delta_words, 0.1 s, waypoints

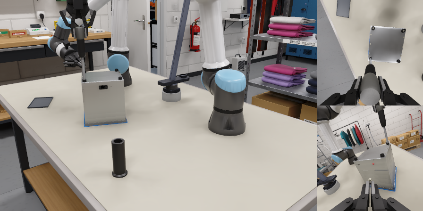R -384 318 1442, 67 26 -70, -74 34 -58, 2. L -300 128 1152, -1 100 -1, 95 1 31, 34. Camera 1275, 0 35 94, 100 0 0

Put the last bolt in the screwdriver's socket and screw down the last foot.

R right 0 tipleft 1 close 2 L down 2 ccw 1 close 9
